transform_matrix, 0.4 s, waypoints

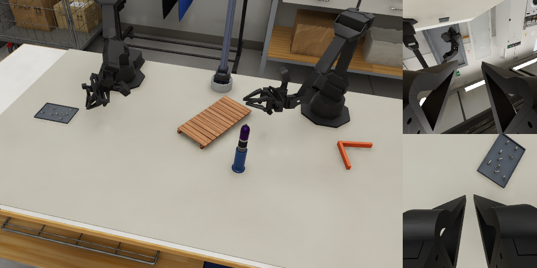R 393 -453 93, 18 -50 -85, -82 -55 15, 12. L 331 134 195, 34 -94 1, 91 33 26, 36. Camera 1261 138 887, -72 -12 -69, -21 98 4
right matrix: 0.539 -0.823 0.182 0.393 -0.670 -0.549 -0.500 -0.453 0.511 0.147 -0.847 0.093; gripper: 0.012
left matrix: 0.243 0.909 0.338 0.331 0.082 0.328 -0.941 0.134 -0.967 0.256 0.005 0.195; gripper: 0.036

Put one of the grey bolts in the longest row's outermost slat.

right matrix: 0.311 -0.945 0.098 0.395 -0.774 -0.312 -0.552 -0.508 0.552 0.096 -0.828 0.083
left matrix: 0.242 0.909 0.339 0.331 0.081 0.329 -0.941 0.134 -0.967 0.255 0.006 0.195
